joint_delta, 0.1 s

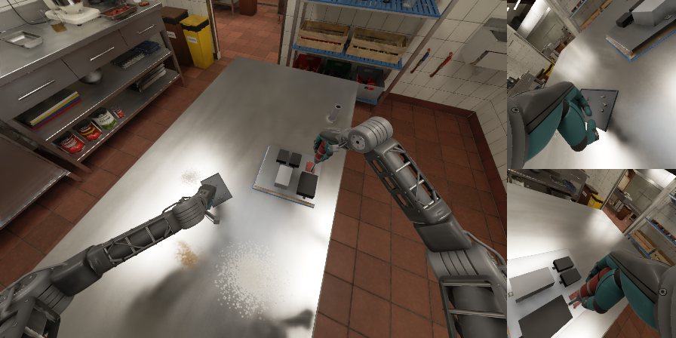R joints 47 44 -38 97 50 -77 22, 619 -257 953, -5 1 -100, 98 20 -5, 27, tips 15 25 124, 24 66 125, 6 67 125, -10 43 56. L joints 32 50 -61 117 16 -68 54, 489 179 791, 5 10 -99, -98 17 -3, 2, tips 17 -35 106, 18 -59 108, 6 -43 74, -10 -40 66. Torso joints 326. Base. Head 0 58. Camera 228 0 1476, 52 0 -85, 0 -100 0

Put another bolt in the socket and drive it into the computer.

R501500500499501499499485t503531489i498484495m500487495r500500500 L501457517470479435561499t500500500i500500500m500500499r500500500 E500500
